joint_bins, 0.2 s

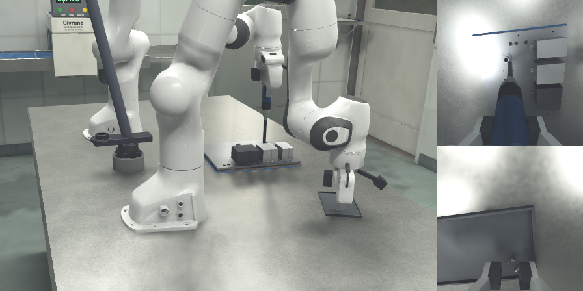R joints -33 21 12 149 -21 11 -149, 466 -484 31, 0 0 -100, -54 -84 0, 17. L joints 50 8 -8 126 -3 44 33, 476 -2 222, 6 3 -100, -18 -98 -4, 30. Camera -304 -1487 591, 36 88 -32, 93 -37 3

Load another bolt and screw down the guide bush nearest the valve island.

131 130 125 128 125 125 130 54 128 128 128 128 128 128 128 0
